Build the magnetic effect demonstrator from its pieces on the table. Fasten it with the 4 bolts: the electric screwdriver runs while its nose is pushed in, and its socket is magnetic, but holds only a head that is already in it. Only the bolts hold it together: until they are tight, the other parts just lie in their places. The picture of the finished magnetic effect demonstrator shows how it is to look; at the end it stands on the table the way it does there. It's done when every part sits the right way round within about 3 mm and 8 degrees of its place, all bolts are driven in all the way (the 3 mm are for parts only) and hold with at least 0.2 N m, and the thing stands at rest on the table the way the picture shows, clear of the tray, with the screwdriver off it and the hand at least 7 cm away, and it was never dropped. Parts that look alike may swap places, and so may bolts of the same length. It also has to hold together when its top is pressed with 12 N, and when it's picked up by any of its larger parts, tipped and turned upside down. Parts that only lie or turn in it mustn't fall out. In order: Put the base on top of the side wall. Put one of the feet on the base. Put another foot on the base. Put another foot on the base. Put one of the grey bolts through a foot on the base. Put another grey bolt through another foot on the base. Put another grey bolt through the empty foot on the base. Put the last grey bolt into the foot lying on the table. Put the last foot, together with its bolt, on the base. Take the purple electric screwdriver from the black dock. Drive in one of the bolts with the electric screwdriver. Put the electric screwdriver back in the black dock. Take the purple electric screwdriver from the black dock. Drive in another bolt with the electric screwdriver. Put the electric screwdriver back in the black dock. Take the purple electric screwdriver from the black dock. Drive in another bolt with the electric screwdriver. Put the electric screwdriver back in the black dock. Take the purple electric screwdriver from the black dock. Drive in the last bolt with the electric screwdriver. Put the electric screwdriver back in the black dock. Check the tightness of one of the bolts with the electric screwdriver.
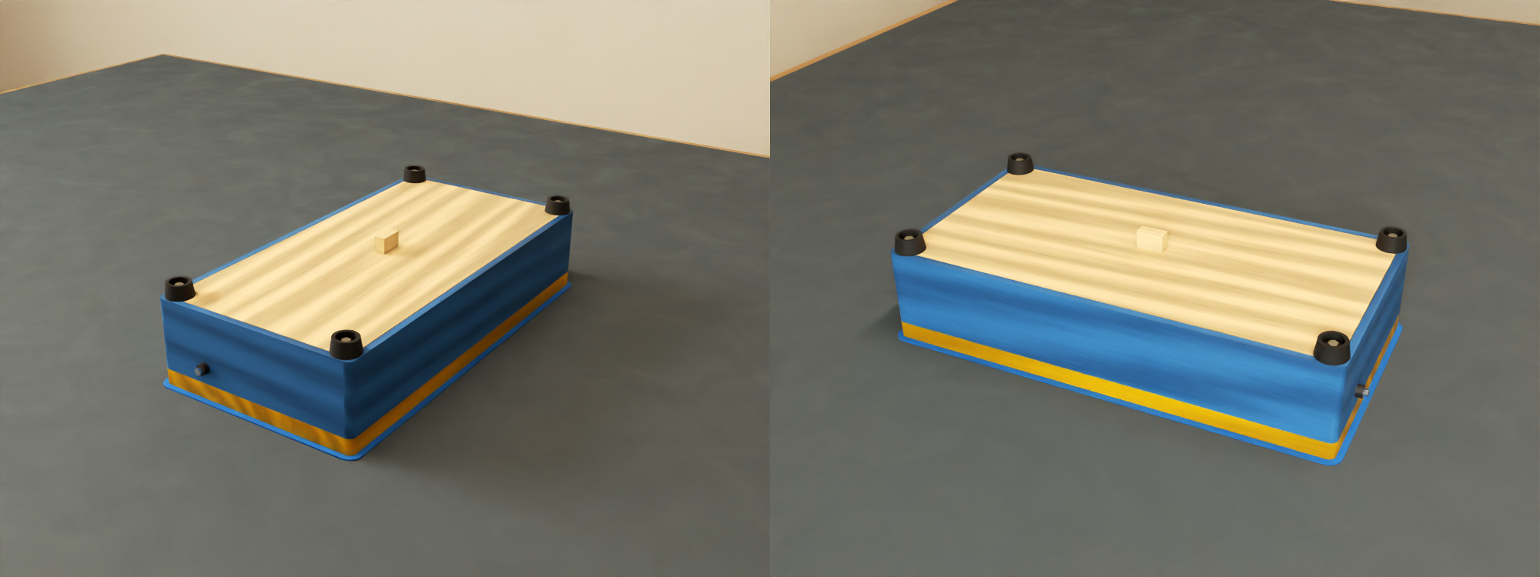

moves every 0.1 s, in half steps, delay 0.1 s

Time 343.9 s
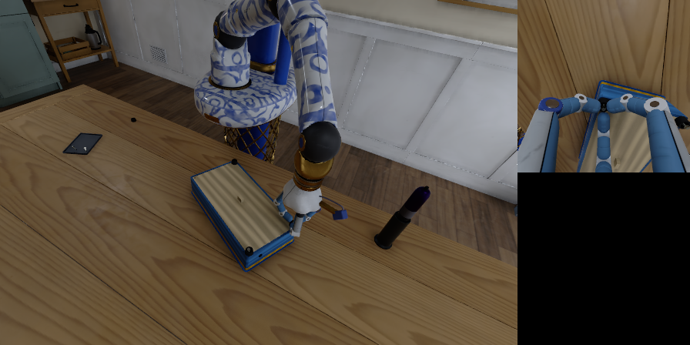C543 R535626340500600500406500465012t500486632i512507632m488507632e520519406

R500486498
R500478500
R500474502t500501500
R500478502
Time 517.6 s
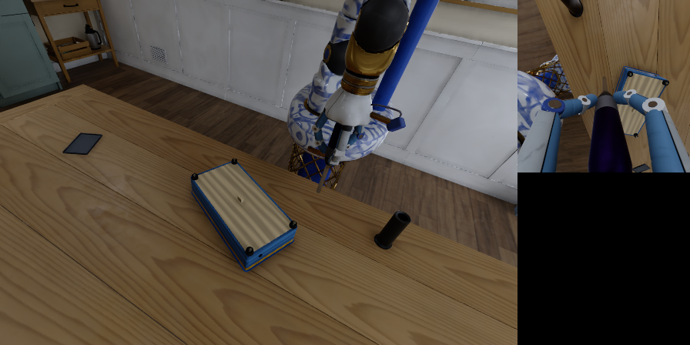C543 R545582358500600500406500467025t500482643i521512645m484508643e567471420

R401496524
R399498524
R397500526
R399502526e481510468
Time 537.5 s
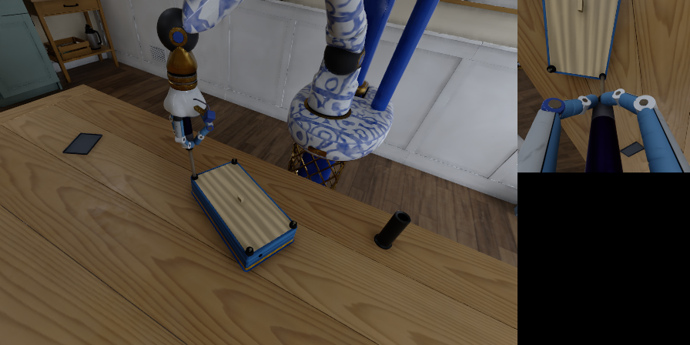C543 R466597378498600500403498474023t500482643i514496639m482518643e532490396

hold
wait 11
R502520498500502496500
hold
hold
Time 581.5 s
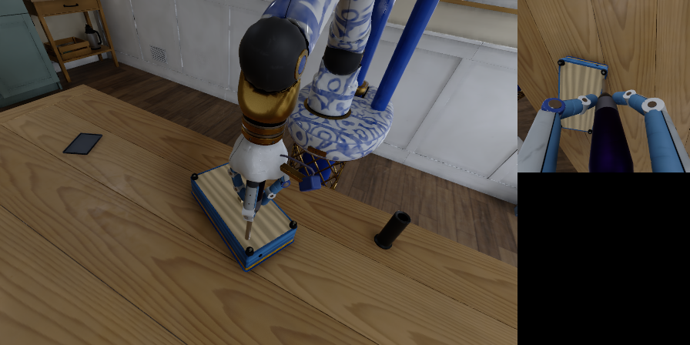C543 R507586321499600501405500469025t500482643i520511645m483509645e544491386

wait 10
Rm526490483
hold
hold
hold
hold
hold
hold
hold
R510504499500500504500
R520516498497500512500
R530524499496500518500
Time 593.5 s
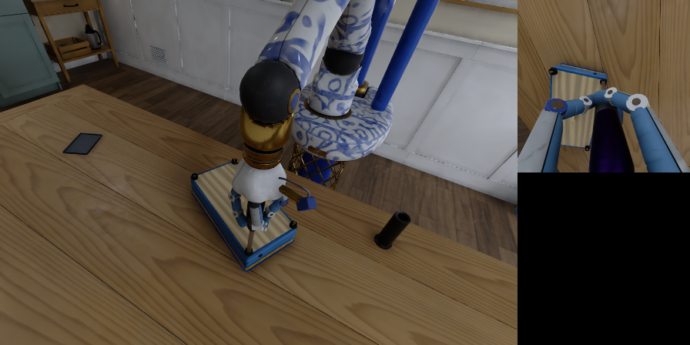C543 R508597320501600496405500468023t500483645i511486637m501523641e544495383

hold
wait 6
R496522502
R496512502
R496504502
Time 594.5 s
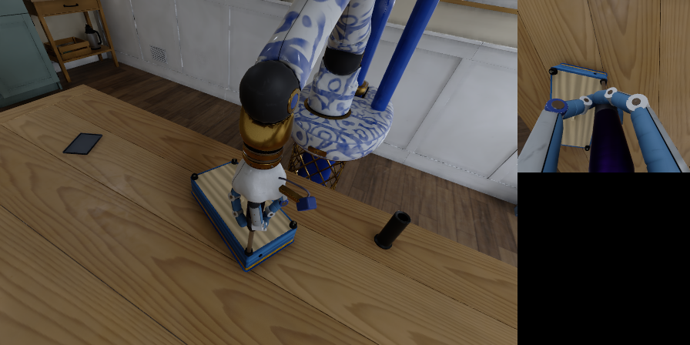C543 R508597320501600496405500468023t500483645i511486637m501523641e544495383

R496494502
R496484504
R496478504
R502470502
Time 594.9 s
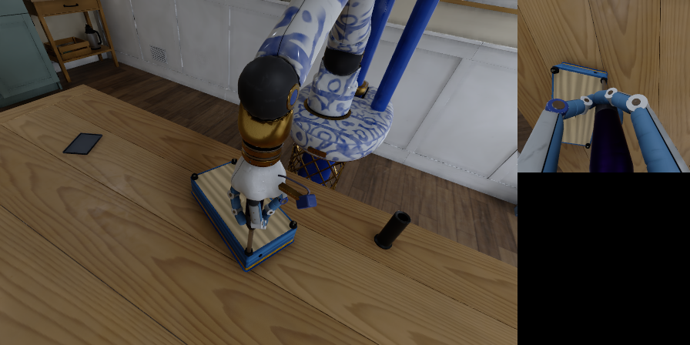C543 R508594320501600497405500468023t500484645i511487638m500524642e544494384

R510470503t500521489i479508492m513468485
R526476505
R543482511i479507491
R567484517502500500500m514467484
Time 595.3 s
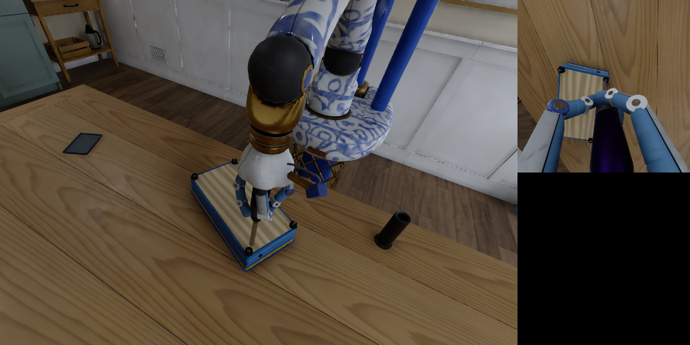C543 R513589321501600497405500468022t500485645i511487638m500525642e548490387

R586486521
R598486522502500500500
R602486521502500500500
R604484521
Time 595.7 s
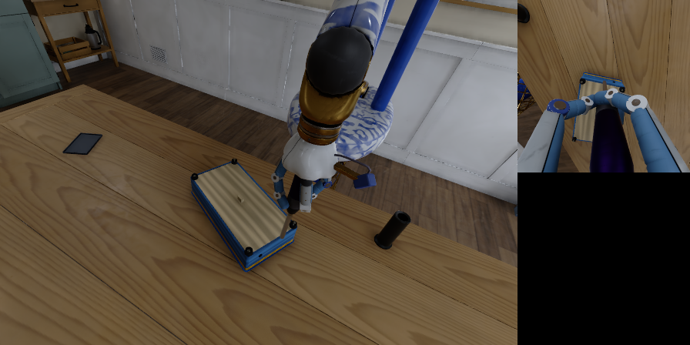C543 R533586325500600498405499468022t500485645i511487638m501525642e558483393

R604484523502500500500
R604482525502500500500
R604484525
R602486523504500500500
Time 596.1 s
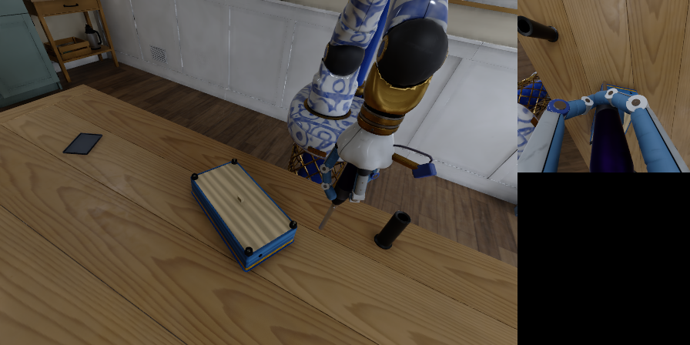C543 R555583330499600499405499469022t500485645i511487638m501525642e566478400

R602486525
R602486525
R602484525
R602486523
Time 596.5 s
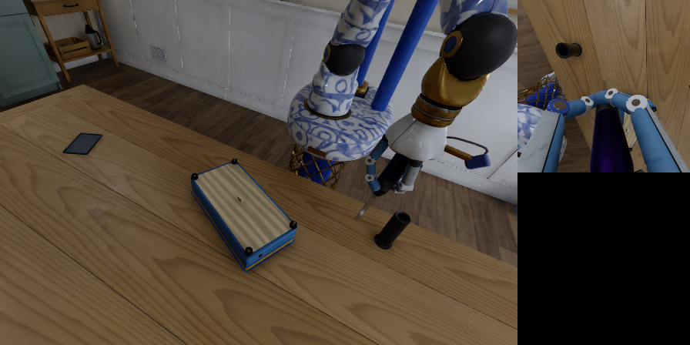C543 R577580335499600500405499469022t500485645i511487638m501525642e573476405

R600490522502500498500
R592496522
R579498518
R561500514
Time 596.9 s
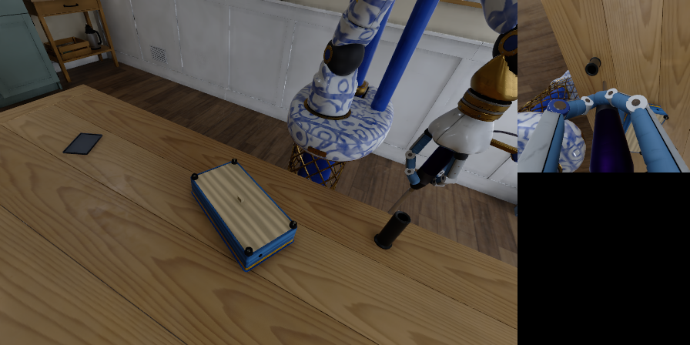C543 R597579339499600501405499469022t500485645i510487638m502525642e578476407

R541500510
R523498506
hold
hold
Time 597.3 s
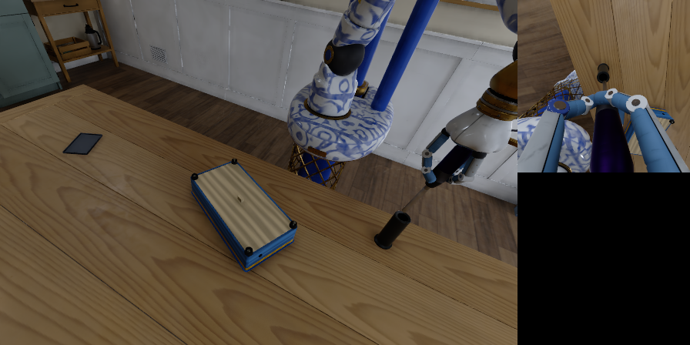C543 R603579341499600501405499469022t500485645i510487638m502525642e580476407

hold
hold
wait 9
R500500502
R500508504496500498500
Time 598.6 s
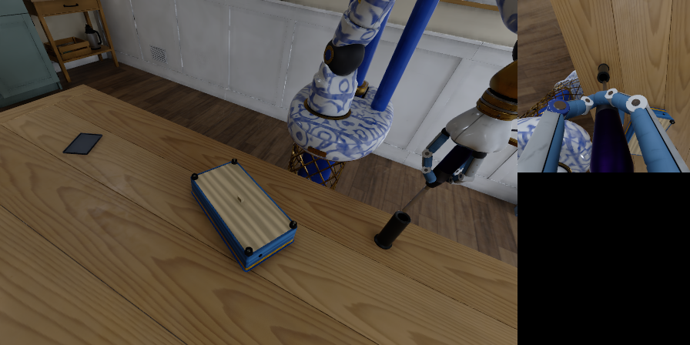C543 R603579341499600501405500469022t500485645i510487638m502525642e579476407

R502520504492500495500
R501532506492500495500
R501542506494500495500
R500554504
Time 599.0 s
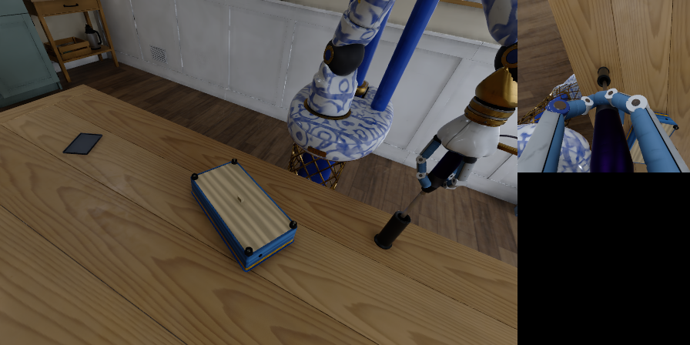C543 R603586342502600496405501469022t500485645i510487638m502525642e579476406

R500566502
R502570500
R502568502
R500558502
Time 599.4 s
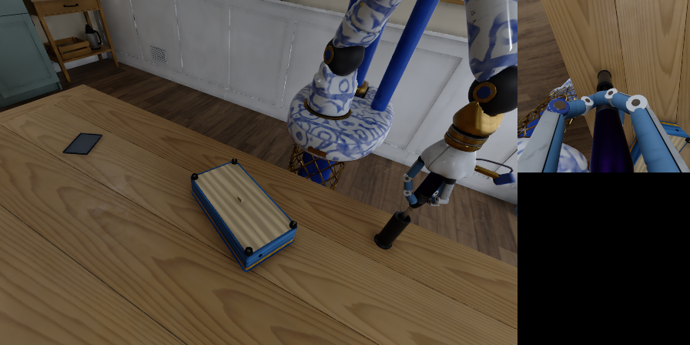C543 R604601342503600496405501469022t500485645i510487638m502525642e582480398

R498548502
R496534500
R498522500
R500514500
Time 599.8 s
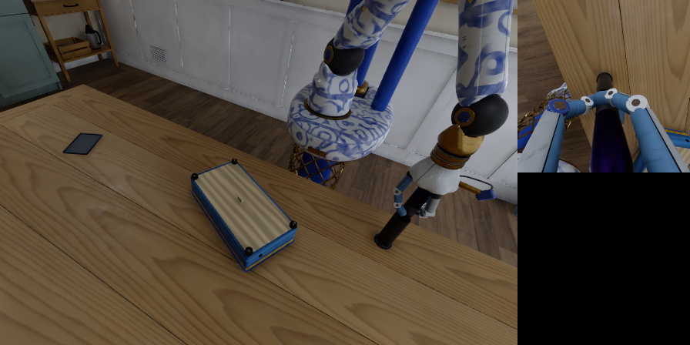C543 R603610342503600496405502469022t500485645i510487638m502525642e584484393

R500512500
R500506500
hold
hold
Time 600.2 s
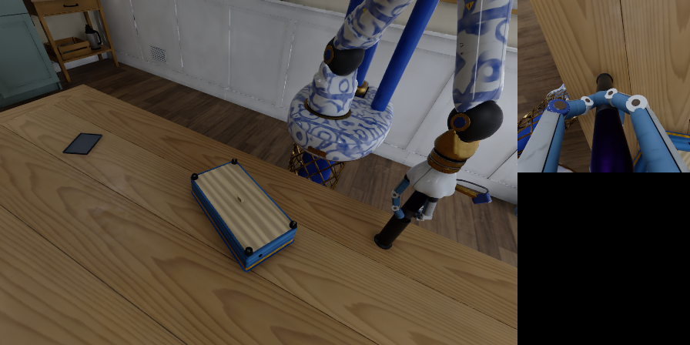C543 R603611342503600496405502469022t500485645i510487638m501525642e584485392

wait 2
R500500500i482503491m514471484
Rt500514492i486506495m509474489
Rt500500498i500513503m495483498
Rt500488501i514521507m480491503
Rt500486501i518524508m476494504
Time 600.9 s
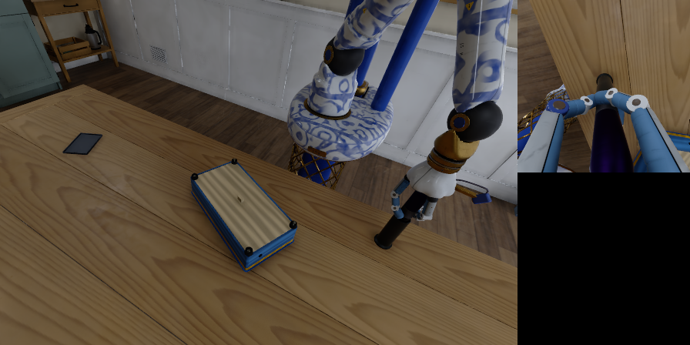C543 R603611342503600496405501469025t500482645i514490640m496525643e584485392

Rt500486502i518526508m476494504
Rt500494501i513518504m482495502
R500502500t500499501i501509501m491494501
Rt500498500i499503499m496498500
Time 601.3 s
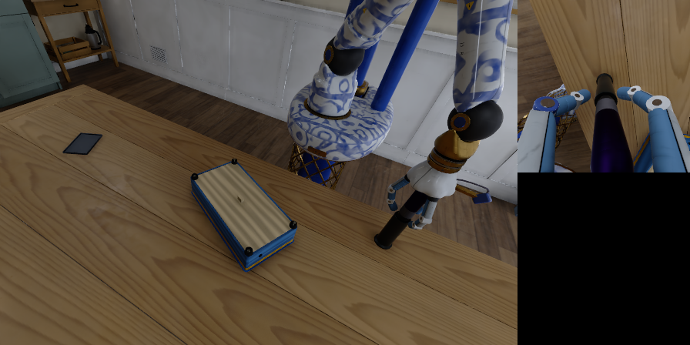C543 R603611342503600496405501468050t500469647i531516647m472517647e584485392

Rt500492500i502503499m495502500
Ri505502500
hold
Rm498502500
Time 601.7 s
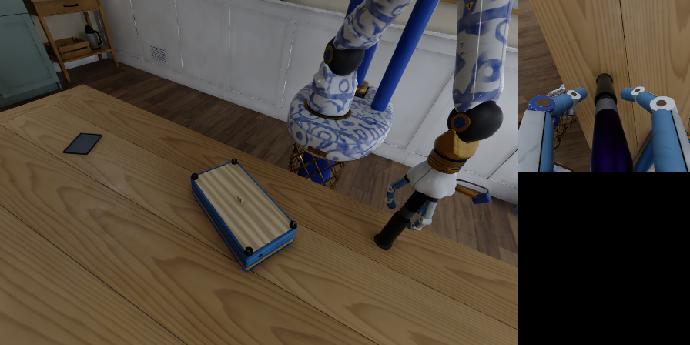C543 R603612342503600496405501469060t500462647i533519647m467519647e584485392

Rt500499500
R500500500
R500490500
R500476500
R500454500
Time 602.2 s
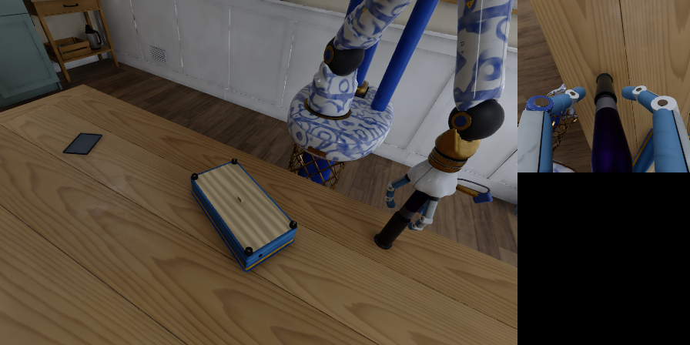C543 R603609342503600496405501469062t500461647i534519647m466520647e584484393

R500434500
R500416500
R500408500
R500416502
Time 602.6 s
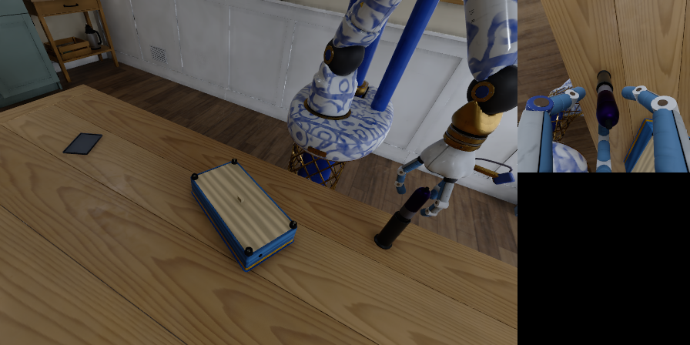C543 R603593342503600495405501469062t500461647i534519647m466520647e580477403

R502428500
R502448500
R500468500
R498486500
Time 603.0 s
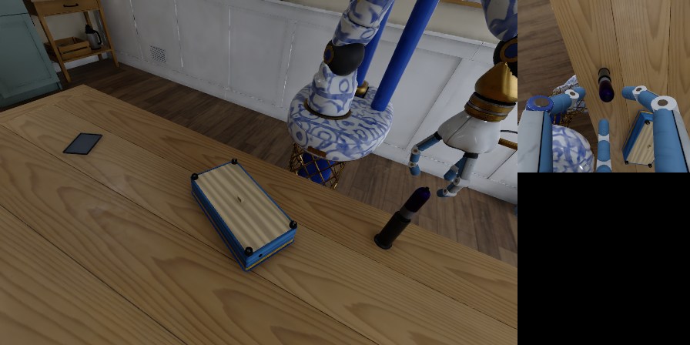C543 R604581342503600496405501469062t500461647i534519647m466520647e578475410

hold
R500500500
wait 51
Rt500501500i499500500m501499500
R498502500502500502500
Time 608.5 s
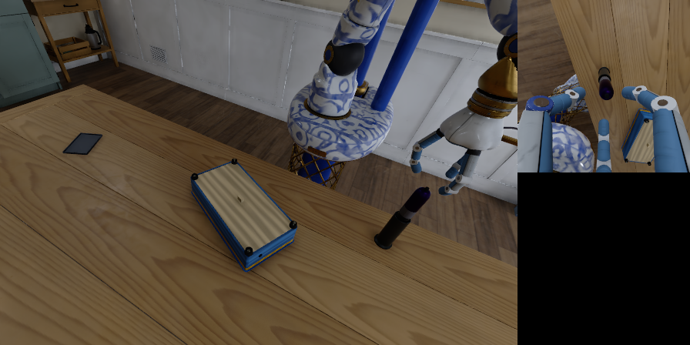C543 R604581342503600496405501469062t500461647i534519647m466520647e578475410

R496508498506500505500
R494510495508500505500
R496508496506500505500
R498504498504500502500
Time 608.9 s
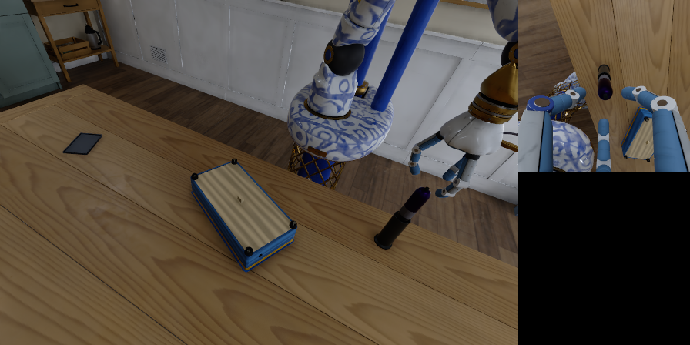C543 R603582341500600500405500469060t500462647i533519647m467519647e580476406

hold
hold
hold
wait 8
R498504502t500496500i503502500m496502500
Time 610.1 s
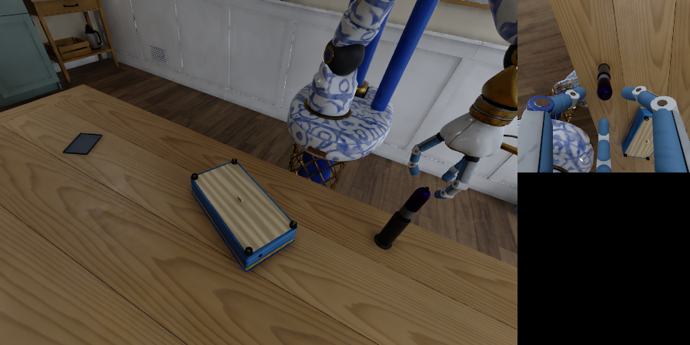C543 R603582341499600501405500469060t500462647i533519647m467519647e580476406

R497518506
R497536508
R499552506
R499566506
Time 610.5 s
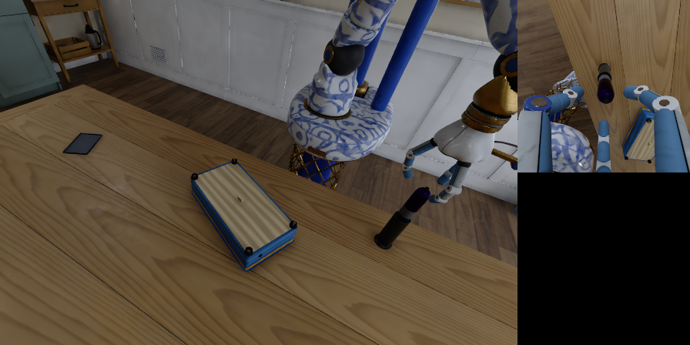C543 R602590343499600501405500469067t500458647i536521647m464521647e581478403

R498576504
R498576502
R498566500
R498550500
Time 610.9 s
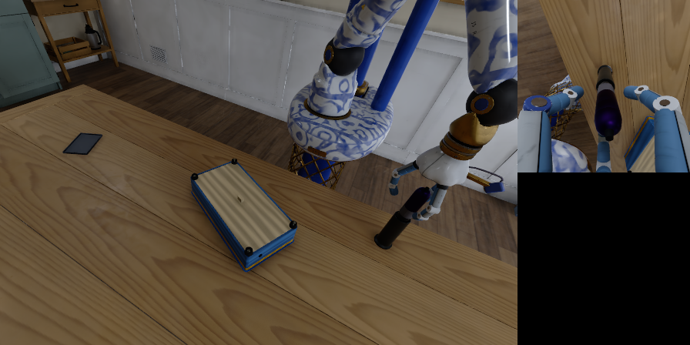C543 R602605343499600501405500469068t500458647i536521647m464521647e584483395

R498532500
R500520500
R500514500
R500514500
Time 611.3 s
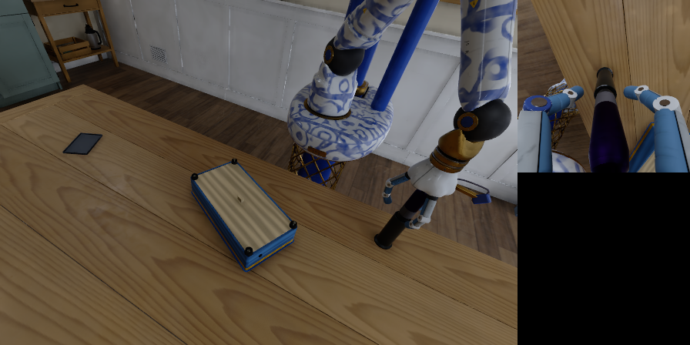C543 R602611343499600501405500468068t500458647i536521647m464521647e585485391

R500514500
R502510500
R500508502
hold
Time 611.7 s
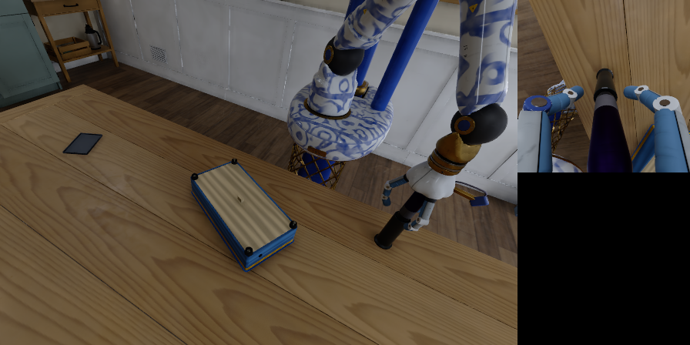C543 R602612343500600501405500468068t500458647i536521647m464521647e585486391

R500508500
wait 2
Rt500505500i496497500m504498500
Ri495497500m505498500
Rt500505500m505498500
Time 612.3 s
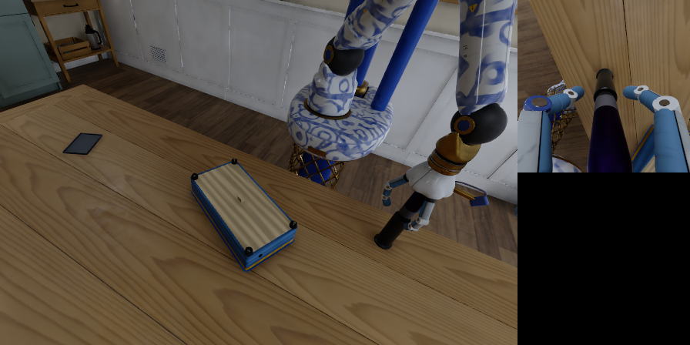C543 R602612343500600500405500468062t500462647i533519647m466520647e585486391

Rt500503499i496497499m504498499
Rt500507499i491495498m508495498
Rt500510497i487493496m512493496
Rt500510498i488493496m512493497
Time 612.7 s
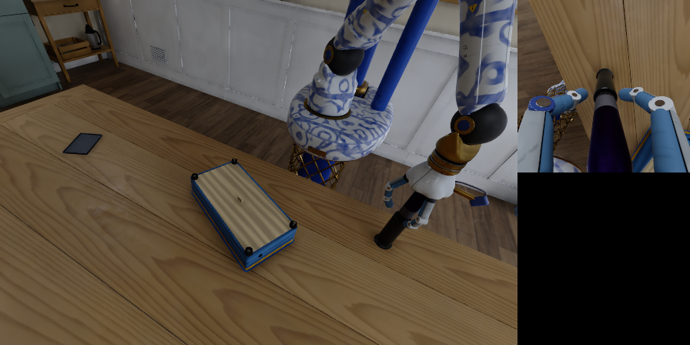C543 R602612343500600500405500468045t500469646i525515645m474515645e585486391

Rt500509498i490494497m510494497
Rt500504500i495497499m503498500
Rt500504500i493496498m504498500
Rt500502500m502498500
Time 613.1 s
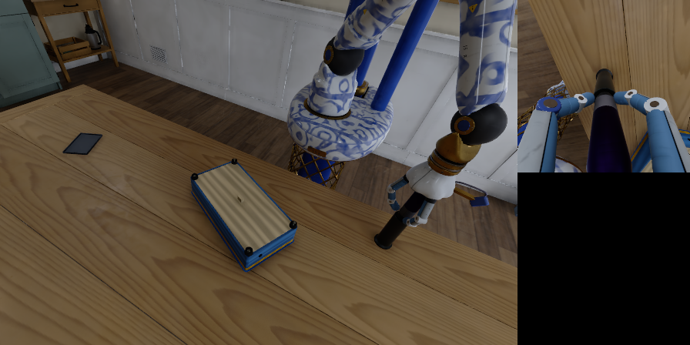C543 R602612343500600500405500469031t500477644i521513645m482511643e585486391

Rt500505499i490494497m505497499
Rt500505499i489494497m505497499
Rt500505499
Ri489493496
hold
Rm505498498
hold
hold
hold
hold
hold
hold
Ri489493495
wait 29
Rm504499498
hold
Rt500507497i485490492m508496496
R500504504t500514493i476485486m517491490
R500498504t500517492i473484483m520489488
R500490504
